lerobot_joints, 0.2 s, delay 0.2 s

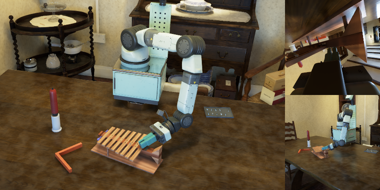R joints -56 73 -16 101 -77 60 -5, 465 117 81, 66 -70 -29, 74 66 9, 6. Camera 1684 339 1072, -84 -16 -51, -21 98 4
{"j1.pos": -56.5, "j2.pos": 73.1, "j3.pos": -15.8, "j4.pos": 100.8, "j5.pos": -76.8, "j6.pos": 60.0, "j7.pos": -4.6, "grip.pos": 6}

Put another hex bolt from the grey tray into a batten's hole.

{"j1.pos": -57.8, "j2.pos": 75.8, "j3.pos": -16.5, "j4.pos": 99.1, "j5.pos": -76.3, "j6.pos": 62.8, "j7.pos": -3.3, "grip.pos": 0}
